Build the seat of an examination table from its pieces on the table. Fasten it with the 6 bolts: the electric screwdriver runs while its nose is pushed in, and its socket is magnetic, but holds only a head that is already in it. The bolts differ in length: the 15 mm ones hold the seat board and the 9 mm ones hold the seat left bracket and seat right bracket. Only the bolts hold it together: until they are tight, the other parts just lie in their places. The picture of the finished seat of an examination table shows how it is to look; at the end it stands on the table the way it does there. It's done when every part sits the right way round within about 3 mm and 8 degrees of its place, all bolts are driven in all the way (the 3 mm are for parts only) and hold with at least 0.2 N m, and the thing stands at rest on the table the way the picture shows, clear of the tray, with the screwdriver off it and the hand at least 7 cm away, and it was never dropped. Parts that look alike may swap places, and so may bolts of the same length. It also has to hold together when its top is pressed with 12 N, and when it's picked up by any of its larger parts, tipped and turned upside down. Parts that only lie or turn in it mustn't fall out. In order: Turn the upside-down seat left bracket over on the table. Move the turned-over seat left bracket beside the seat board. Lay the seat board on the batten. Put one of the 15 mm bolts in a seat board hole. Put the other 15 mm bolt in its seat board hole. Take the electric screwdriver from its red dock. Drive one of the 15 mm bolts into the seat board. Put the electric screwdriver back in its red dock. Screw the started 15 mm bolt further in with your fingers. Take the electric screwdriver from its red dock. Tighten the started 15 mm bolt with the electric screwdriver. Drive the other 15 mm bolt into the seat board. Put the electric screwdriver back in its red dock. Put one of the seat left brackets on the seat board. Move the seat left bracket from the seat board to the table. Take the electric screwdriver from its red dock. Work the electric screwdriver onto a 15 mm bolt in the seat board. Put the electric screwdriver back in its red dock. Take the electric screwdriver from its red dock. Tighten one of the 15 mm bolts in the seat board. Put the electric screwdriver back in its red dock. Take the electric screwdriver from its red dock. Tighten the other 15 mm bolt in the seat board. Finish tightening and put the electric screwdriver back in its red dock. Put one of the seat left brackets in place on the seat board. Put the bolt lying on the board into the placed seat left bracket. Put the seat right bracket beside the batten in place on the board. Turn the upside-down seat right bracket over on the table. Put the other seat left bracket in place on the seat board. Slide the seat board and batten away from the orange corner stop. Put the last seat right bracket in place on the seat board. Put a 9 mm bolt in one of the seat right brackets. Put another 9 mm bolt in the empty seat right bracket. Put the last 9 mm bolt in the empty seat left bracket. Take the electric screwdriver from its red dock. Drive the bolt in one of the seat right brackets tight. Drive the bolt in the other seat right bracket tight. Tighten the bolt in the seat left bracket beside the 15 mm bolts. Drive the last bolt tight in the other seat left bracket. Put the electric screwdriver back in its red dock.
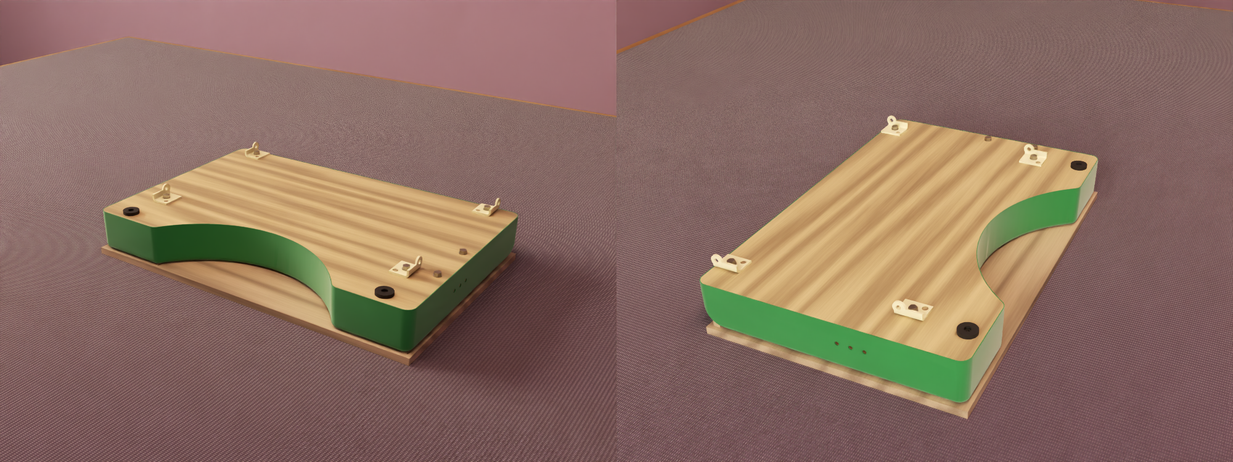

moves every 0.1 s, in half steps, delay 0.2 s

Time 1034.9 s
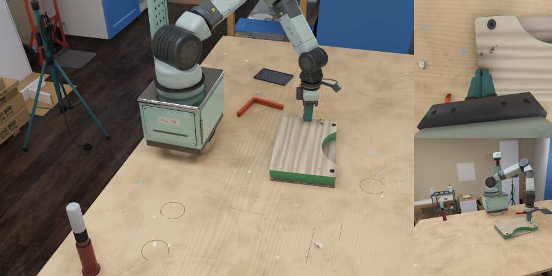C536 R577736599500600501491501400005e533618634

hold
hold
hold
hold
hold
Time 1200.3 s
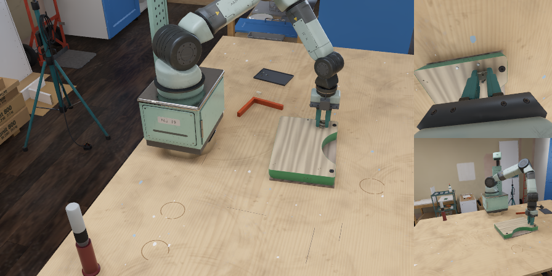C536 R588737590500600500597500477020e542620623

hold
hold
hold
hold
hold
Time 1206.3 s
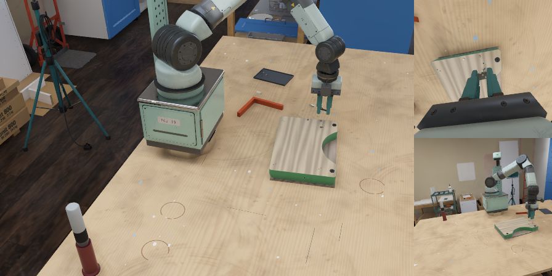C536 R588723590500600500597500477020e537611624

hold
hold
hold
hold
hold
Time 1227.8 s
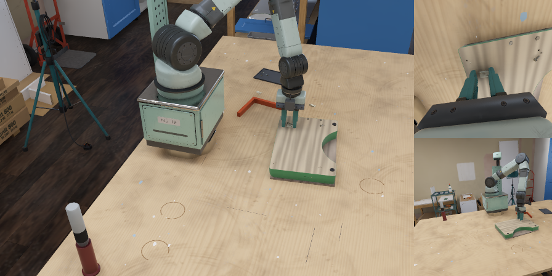C536 R559737591500600500597500477027e535607622

hold
hold
hold
hold
hold
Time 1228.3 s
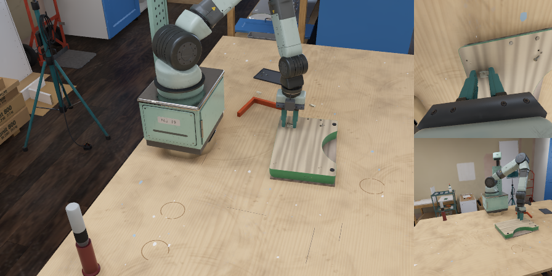C536 R559737591500600500597500477027e535607622

hold
hold
hold
hold
hold
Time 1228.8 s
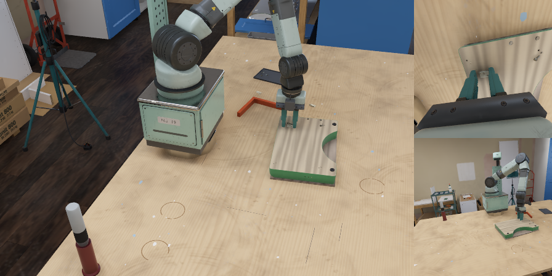C536 R559737591500600500597500477027e535607622

hold
hold
hold
hold
hold
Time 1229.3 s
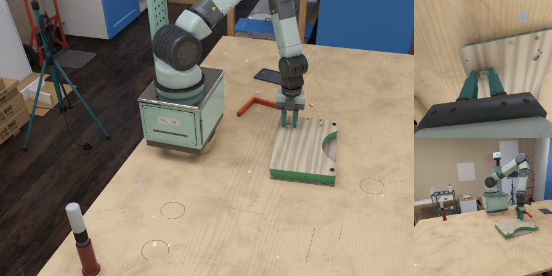C536 R559737591500600500597500477027e535607622

hold
hold
hold
hold
hold
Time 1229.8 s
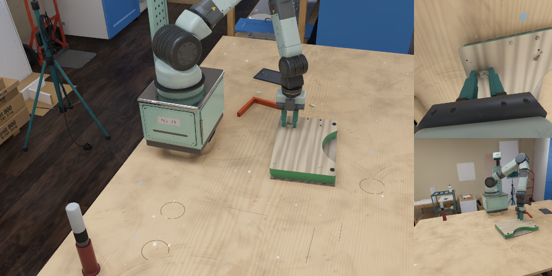C536 R559737591500600500597500477027e535607622

hold
hold
hold
hold
hold
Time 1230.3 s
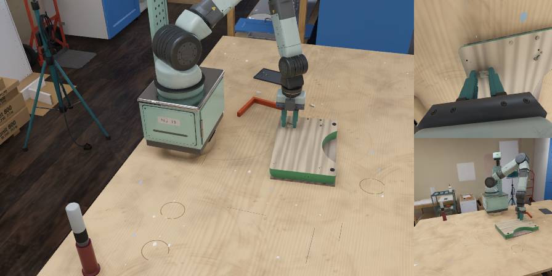C536 R559737591500600500597500477027e535607622

hold
hold
hold
hold
hold
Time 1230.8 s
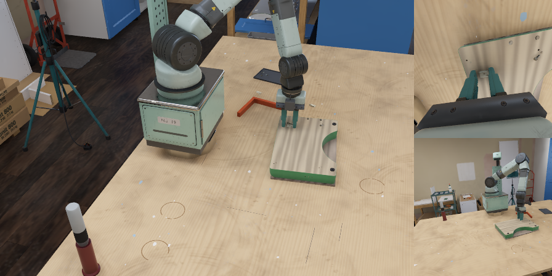C536 R559737591500600500597500477027e535607622

hold
hold
hold
hold
hold
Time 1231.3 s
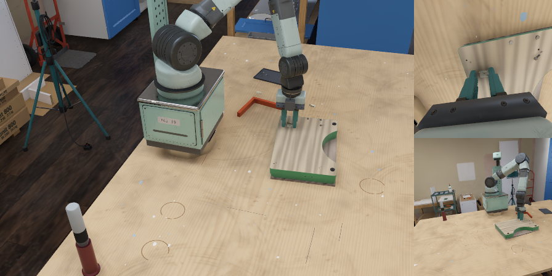C536 R559737591500600500597500477027e535607622

hold
hold
hold
hold
hold
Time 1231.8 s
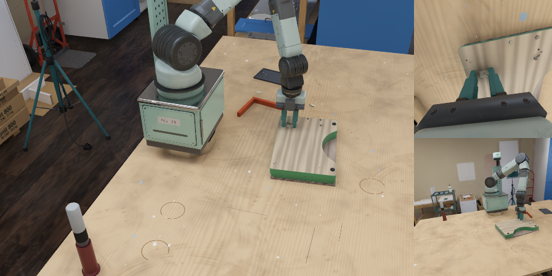C536 R559737591500600500597500477027e535607622

hold
hold
hold
hold
hold
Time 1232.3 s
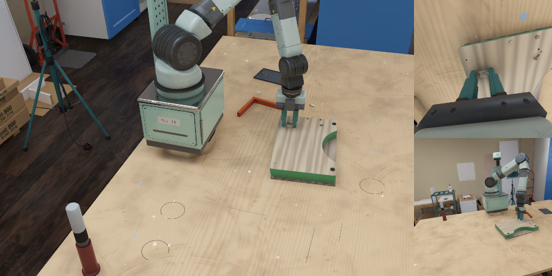C536 R559737591500600500597500477027e535607622

hold
hold
hold
hold
hold
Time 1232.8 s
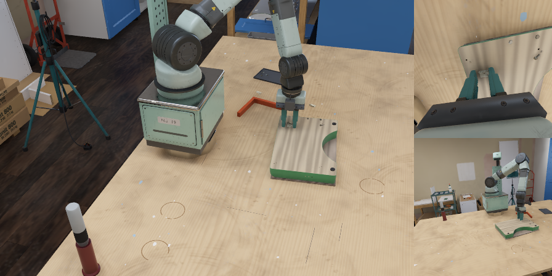C536 R559737591500600500597500477027e535607622

hold
hold
hold
hold
hold
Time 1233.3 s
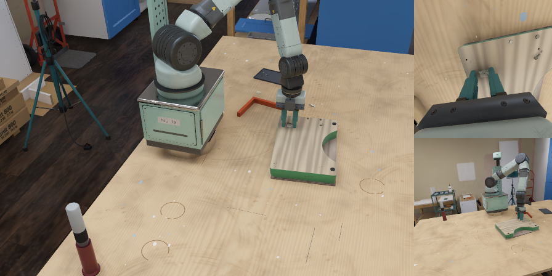C536 R559737591500600500597500477027e535607622

hold
hold
hold
hold
hold
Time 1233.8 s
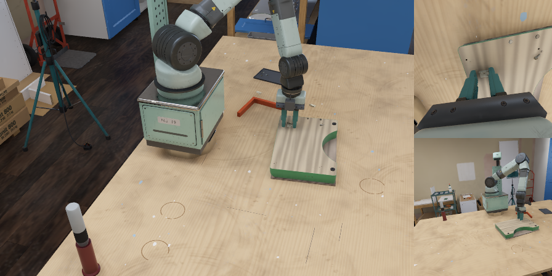C536 R559737591500600500597500477027e535607622

hold
hold
hold
hold
hold
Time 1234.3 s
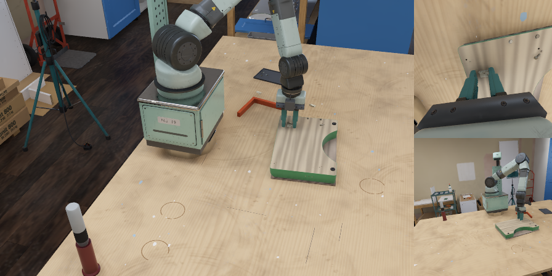C536 R559737591500600500597500477027e535607622

hold
hold
hold
hold
hold
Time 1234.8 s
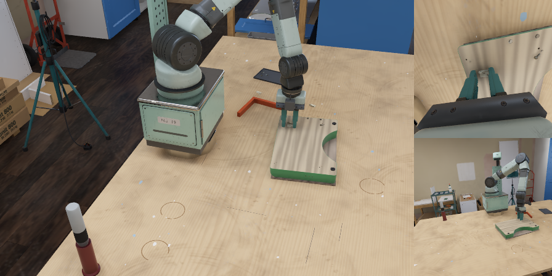C536 R559737591500600500597500477027e535607622

hold
hold
hold
hold
hold
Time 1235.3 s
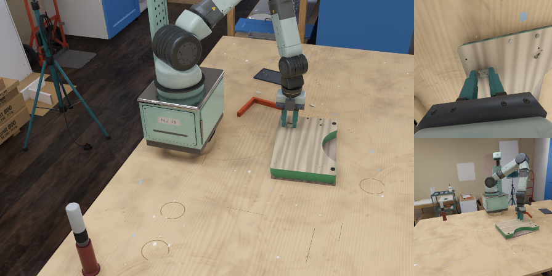C536 R559737591500600500597500477027e535607622

hold
hold
hold
hold
hold
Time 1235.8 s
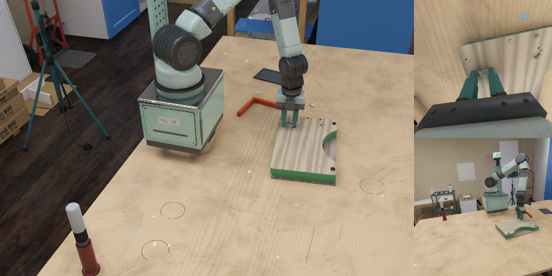C536 R559737591500600500597500477027e535607622

hold
hold
hold
hold
hold
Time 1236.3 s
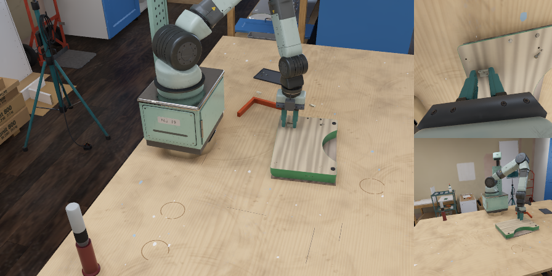C536 R559737591500600500597500477027e535607622

hold
hold
hold
hold
hold
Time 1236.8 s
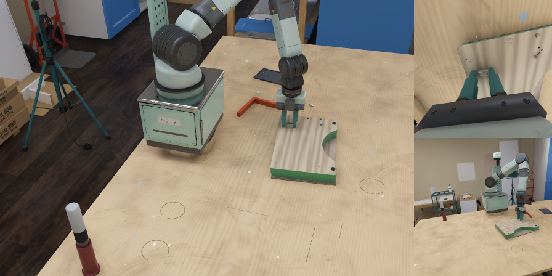C536 R559737591500600500597500477027e535607622

hold
hold
hold
hold
hold
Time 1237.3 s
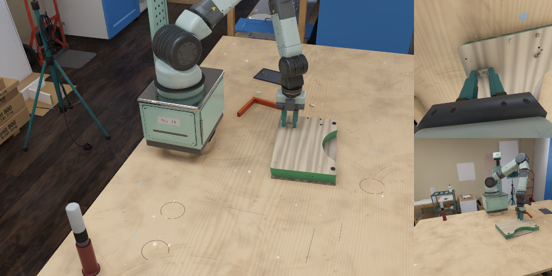C536 R559737591500600500597500477027e535607622

hold
hold
hold
hold
hold
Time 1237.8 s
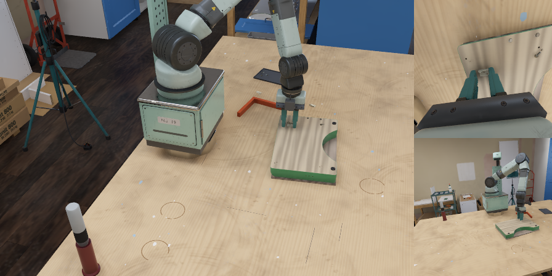C536 R559737591500600500597500477027e535607622

hold
hold
hold
hold
hold
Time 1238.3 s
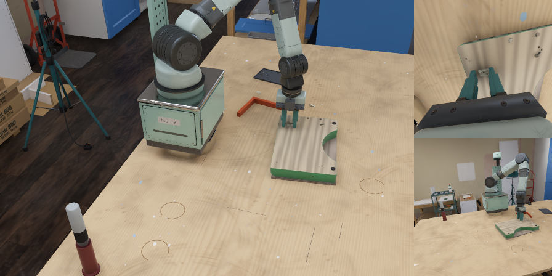C536 R559737591500600500597500477027e535607622

hold
hold
hold
hold
hold
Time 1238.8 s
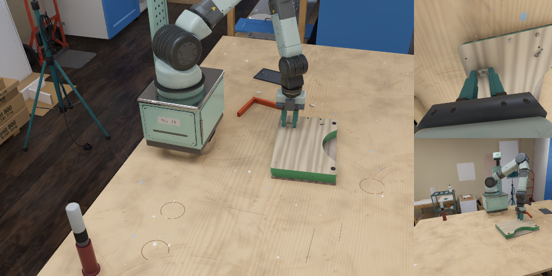C536 R559737591500600500597500477027e535607622

hold
hold
hold
hold
hold
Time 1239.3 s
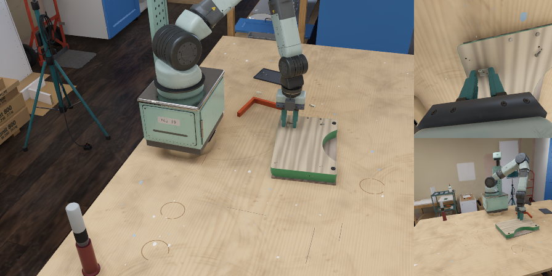C536 R559737591500600500597500477027e535607622

hold
hold
hold
hold
hold
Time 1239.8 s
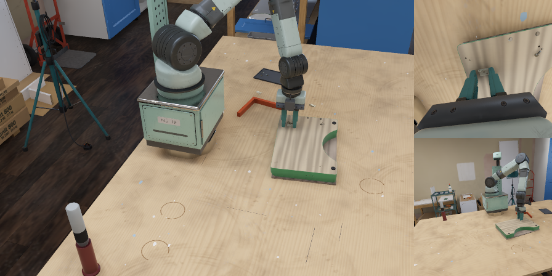C536 R559737591500600500597500477027e535607622

hold
hold
hold
hold
hold
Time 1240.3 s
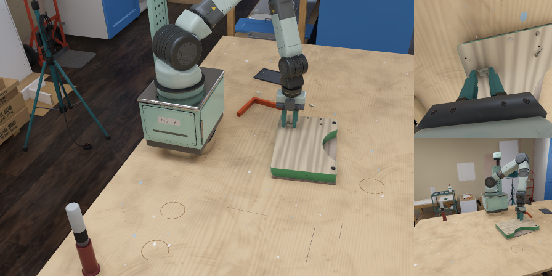C536 R559737591500600500597500477027e535607622

hold
hold
hold
hold
hold
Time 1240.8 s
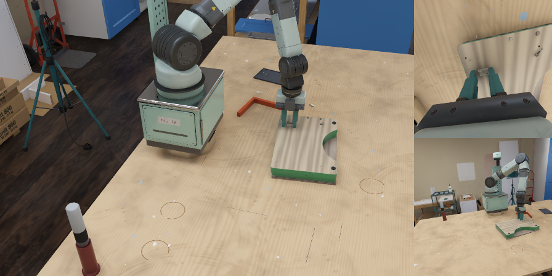C536 R559737591500600500597500477027e535607622

hold
hold
hold
hold
hold
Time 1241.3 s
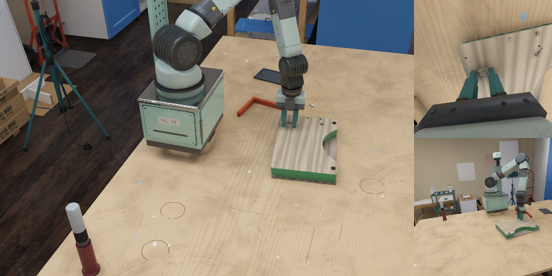C536 R559737591500600500597500477027e535607622

hold
hold
hold
hold
hold
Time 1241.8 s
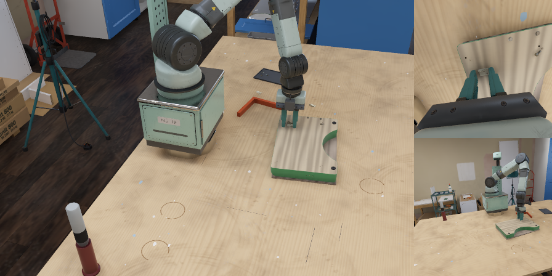C536 R559737591500600500597500477027e535607622

hold
hold
hold
hold
hold
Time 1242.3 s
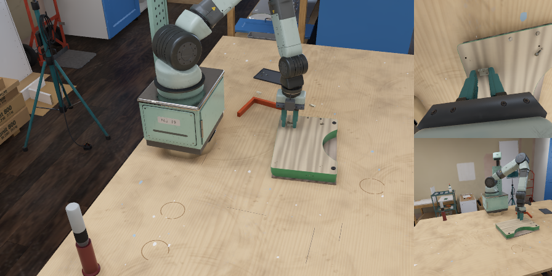C536 R559737591500600500597500477027e535607622

R500500500500500500473
hold
hold
hold
hold
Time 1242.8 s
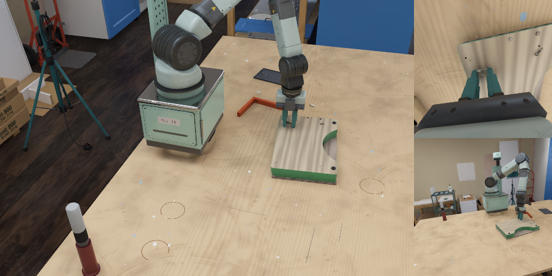C536 R559737591500600500597500477020e535606622

hold
hold
hold
hold
hold
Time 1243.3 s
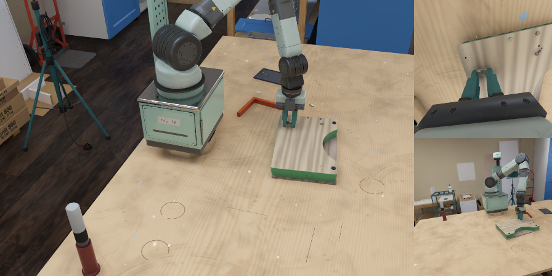C536 R559737591500600500597500477020e535607622

hold
hold
hold
hold
hold
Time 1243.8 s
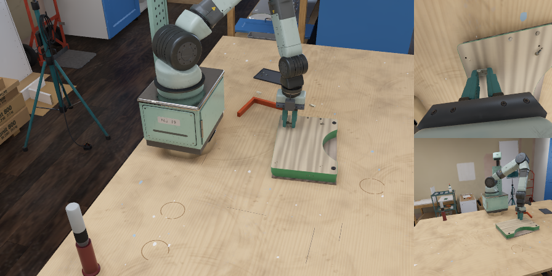C536 R559737591500600500597500477020e535606622

R500498500
R500490500
R500480500
R500470500
R500462500
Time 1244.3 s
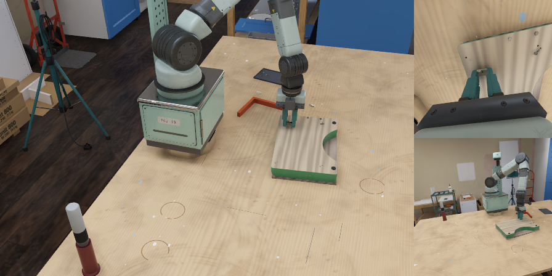C536 R559735591500600500597500477020e534605622

R500456500
R498456501
R499462498
R499476498
R500488500
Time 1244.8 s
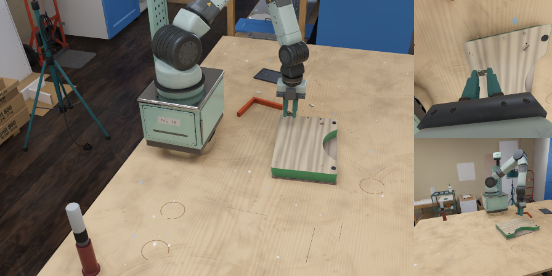C536 R559725591500600500597500477020e527597622

hold
R500500500
hold
hold
hold
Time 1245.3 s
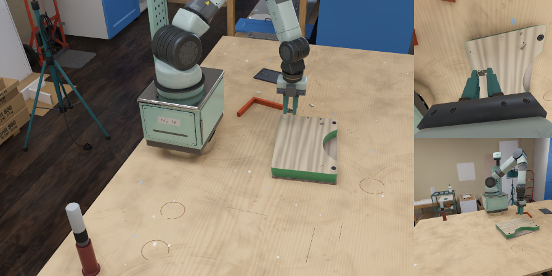C536 R559723591500600500597500477020e526596622

hold
hold
hold
hold
hold
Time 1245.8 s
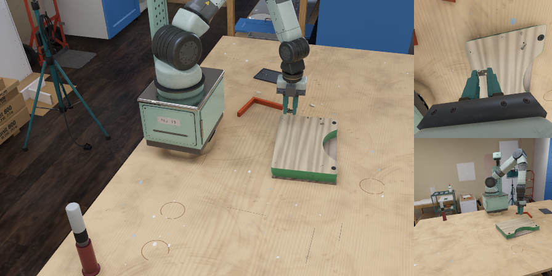C536 R559723591500600500597500477020e527596622

hold
hold
hold
hold
hold
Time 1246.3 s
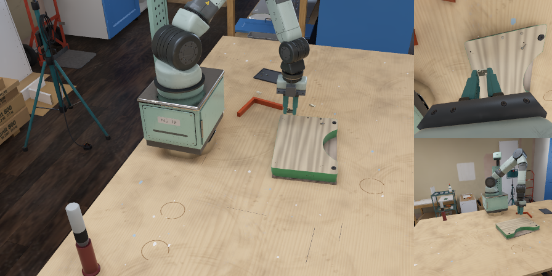C536 R559723591500600500597500477020e527596622

hold
hold
hold
hold
hold
